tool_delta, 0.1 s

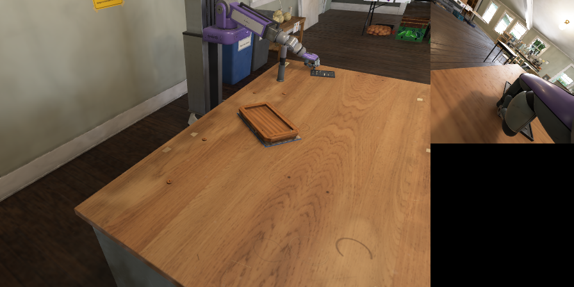R 633 689 1804, 27 96 -7, 93 -28 -24, 0, tips 21 44 80, 18 50 119, 6 37 86, -9 31 78, -20 32 71. Base. Camera 698, -1 58 82, 100 2 0

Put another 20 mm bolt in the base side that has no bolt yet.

R483495500500503489500t500501500i500500500m500499500r500500500l501500500 B500500500
